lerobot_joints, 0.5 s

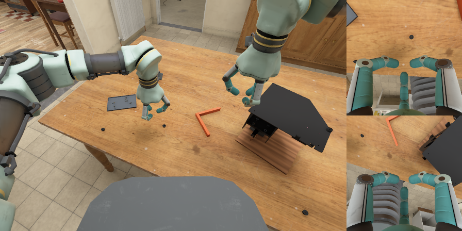R joints 120 43 -108 115 -101 102 -22, 432 -201 300, 0 0 -100, -54 -84 0, 24, tips 0 -20 132, 17 10 132, -17 10 132. L joints 88 21 -95 90 -124 102 -42, 520 74 130, -1 0 -100, 17 -99 -1, 27, tips 0 21 133, 18 -10 132, -19 -11 132. Torso joints 353. Base. Camera 103 -2 622, 63 -1 -77, -1 -100 0
{"right_j1.pos": 120.3, "right_j2.pos": 43.1, "right_j3.pos": -107.6, "right_j4.pos": 114.5, "right_j5.pos": -100.7, "right_j6.pos": 102.1, "right_j7.pos": -22.3, "right_grip.pos": 17, "right_thumb_x.pos": 0.0, "right_thumb_y.pos": -20.4, "right_thumb_z.pos": 132.3, "right_index_x.pos": 16.6, "right_index_y.pos": 9.6, "right_index_z.pos": 132.4, "right_middle_x.pos": -17.2, "right_middle_y.pos": 10.1, "right_middle_z.pos": 132.1, "left_j1.pos": 87.5, "left_j2.pos": 21.3, "left_j3.pos": -95.1, "left_j4.pos": 90.3, "left_j5.pos": -123.8, "left_j6.pos": 101.6, "left_j7.pos": -42.4, "left_grip.pos": 19, "left_thumb_x.pos": 0.0, "left_thumb_y.pos": 21.5, "left_thumb_z.pos": 132.5, "left_index_x.pos": 18.4, "left_index_y.pos": -10.4, "left_index_z.pos": 132.3, "left_middle_x.pos": -18.9, "left_middle_y.pos": -11.1, "left_middle_z.pos": 132.3, "t1.pos": 353.1, "forward.pos": 0.0, "left.pos": 0.0, "turn_left.pos": 0.0}

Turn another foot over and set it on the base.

{"right_j1.pos": 120.3, "right_j2.pos": 43.1, "right_j3.pos": -107.5, "right_j4.pos": 114.6, "right_j5.pos": -100.6, "right_j6.pos": 102.2, "right_j7.pos": -22.3, "right_grip.pos": 17, "right_thumb_x.pos": 0.0, "right_thumb_y.pos": -20.6, "right_thumb_z.pos": 132.5, "right_index_x.pos": 16.6, "right_index_y.pos": 9.0, "right_index_z.pos": 132.0, "right_middle_x.pos": -16.7, "right_middle_y.pos": 9.4, "right_middle_z.pos": 132.6, "left_j1.pos": 78.4, "left_j2.pos": 12.1, "left_j3.pos": -96.2, "left_j4.pos": 74.0, "left_j5.pos": -127.0, "left_j6.pos": 93.7, "left_j7.pos": -39.5, "left_grip.pos": 19, "left_thumb_x.pos": 0.0, "left_thumb_y.pos": 21.6, "left_thumb_z.pos": 132.6, "left_index_x.pos": 18.1, "left_index_y.pos": -10.5, "left_index_z.pos": 132.2, "left_middle_x.pos": -18.1, "left_middle_y.pos": -10.5, "left_middle_z.pos": 132.2, "t1.pos": 353.1, "forward.pos": 0.0, "left.pos": 0.0, "turn_left.pos": 0.0}
